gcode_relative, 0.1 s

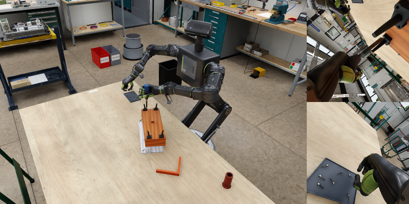R 438 -351 44, 7 -2 -100, 99 -14 7, 1, tips 17 35 106, 18 59 107, 7 43 74, -10 40 66, -21 39 60. L 545 43 241, 99 1 -12, 1 99 16, 0, tips 16 -43 124, 17 -53 123, 6 -42 79, -10 -38 76, -23 -36 73. Base. Camera 1193 1204 1103, -45 -69 -56, -84 54 2

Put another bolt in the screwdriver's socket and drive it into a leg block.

T1 G91 G1 X0.0 Y0.0 Z0.0 A0.0 B0.0 C0.0 S1.2
T2 G91 G1 X0.6 Y0.8 Z-0.5
